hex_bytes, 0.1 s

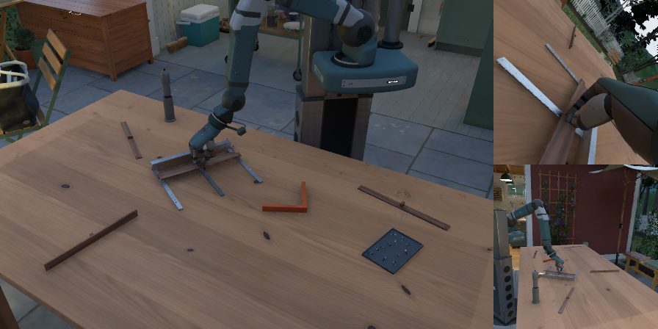R -161 840 1282, -9 99 12, -89 -2 -46, 0, tips 16 38 124, 16 56 126, 6 45 62. Base. Camera 880, -1 55 83, 100 1 0

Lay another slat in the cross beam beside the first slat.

814806818800800800FEC800800800800800800800800800800800800
